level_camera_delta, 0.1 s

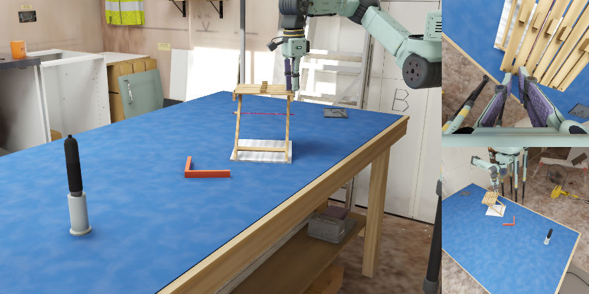R 227 302 1519, 4 100 0, -22 1 98, 12. Base. Camera 529, 0 32 95, 100 1 0

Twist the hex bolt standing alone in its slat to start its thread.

R499501501500465500500 B500500500
